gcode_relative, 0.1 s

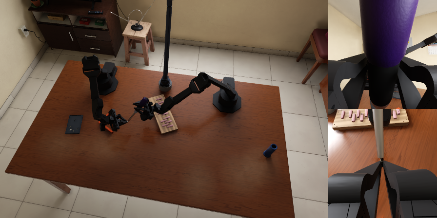R 412 -187 98, -33 63 -70, 88 47 1, 2. L 374 -118 242, 38 -73 57, -89 -46 0, 29. Camera 1114 200 1395, -54 -10 -83, -18 98 -1

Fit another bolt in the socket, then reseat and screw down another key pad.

T1 G91 G1 X-0.9 Y0.5 Z0.1 A0.0 B0.0 C0.1 S0.0
T2 G91 G1 X0.0 Y0.0 Z0.0 A0.0 B0.0 C0.0 S19.4
